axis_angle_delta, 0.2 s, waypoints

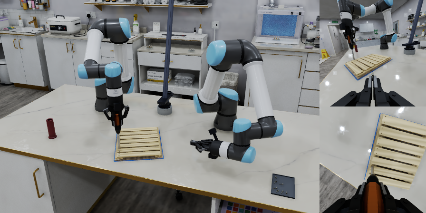R 549 -62 183, 2 2 -100, -62 78 0, 31. L 493 333 100, -28 -95 -12, -95 29 -10, 2. Camera 1807 642 905, -85 -32 -41, -34 94 -2

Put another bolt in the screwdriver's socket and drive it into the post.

right position: 0.0 0.0 -0.5; rotation: -0.06 0.99 -0.11 0.3; gripper: 2.1
left position: -0.7 -3.3 0.0; rotation: -0.28 0.91 0.31 6.2; gripper: 0.0
